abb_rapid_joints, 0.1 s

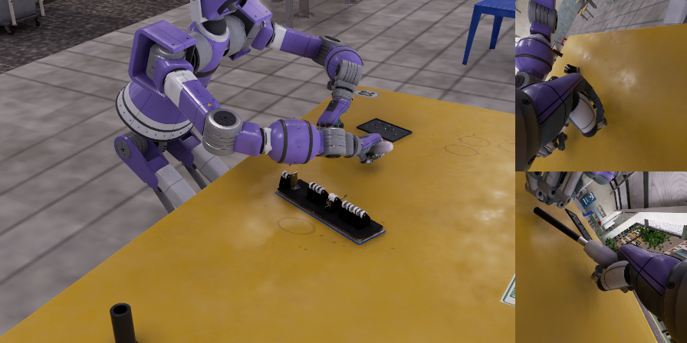R joints 104 28 -84 73 -53 28 96, 640 41 16, 39 38 -84, 0 91 41, 0, tips 35 64 102, 20 38 67, 6 37 67, -9 35 60. L joints 91 49 -63 111 90 -63 -58, 475 82 17, 26 -6 -96, 26 97 1, 0, tips 18 -41 105, 19 -54 107, 7 -45 63, -10 -43 56. Torso joints 291. Base. Camera 1275 -1522 905, -49 73 -48, 84 54 -3
T_ROB_R: MoveAbsJ [104.2,27.8,-84.5,72.8,-52.7,28.2,96.4], vmax, fine, tool0;
T_ROB_R: g_MoveTo 0.0;
T_ROB_R: Set_thumb [34.8,64.0,102.2];
T_ROB_R: Set_index [19.8,38.1,67.2];
T_ROB_R: Set_middle [5.5,37.3,66.8];
T_ROB_R: Set_ring [-9.4,35.3,60.2];
T_ROB_L: MoveAbsJ [90.7,49.4,-63.2,111.4,90.3,-63.5,-58.2], vmax, fine, tool0;
T_ROB_L: g_MoveTo 0.0;
T_ROB_L: Set_thumb [17.7,-40.7,105.4];
T_ROB_L: Set_index [18.9,-53.7,107.2];
T_ROB_L: Set_middle [6.6,-44.7,62.8];
T_ROB_L: Set_ring [-9.9,-42.7,55.7];
Set_torso [291.0];
Set_base [0.0,0.0,0.0];

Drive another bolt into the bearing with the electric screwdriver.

T_ROB_R: MoveAbsJ [104.4,27.9,-84.7,72.9,-52.7,28.3,96.8], vmax, fine, tool0;
T_ROB_R: Set_thumb [34.3,65.2,101.4];
T_ROB_R: Set_index [20.2,47.1,57.2];
T_ROB_R: Set_middle [5.4,47.2,59.6];
T_ROB_R: Set_ring [-10.6,44.1,53.8];
T_ROB_L: MoveAbsJ [89.5,47.5,-63.9,112.9,89.0,-62.5,-60.7], vmax, fine, tool0;
T_ROB_L: Set_thumb [17.9,-44.4,103.3];
T_ROB_L: Set_index [20.0,-51.1,105.4];
T_ROB_L: Set_middle [6.6,-44.5,62.6];
T_ROB_L: Set_ring [-9.9,-42.7,55.6];
Set_base [0.0,0.1,0.0];
